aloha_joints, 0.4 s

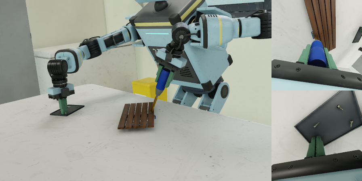R joints 108 8 -84 43 78 -84 119, 669 -123 15, 0 0 -100, -100 -9 0, 2. L joints 139 80 -107 125 105 -67 62, 428 297 157, 14 -40 -90, 30 -85 43, 36. Torso joints 357. Base. Camera 1299 1245 453, -59 -77 -24, -78 63 -8
[2.434, 1.393, -1.870, 2.180, 1.835, -1.165, 1.074, 0.33, 1.892, 0.146, -1.459, 0.742, 1.369, -1.466, 2.083, 0.02, 0.357, 0.000, 0.000, 0.000]

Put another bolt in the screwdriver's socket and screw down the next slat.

[2.444, 1.379, -1.847, 2.182, 1.858, -1.166, 1.093, 0.00, 1.902, 0.168, -1.442, 0.790, 1.380, -1.490, 2.100, 0.00, 0.357, 0.000, 0.000, 0.000]
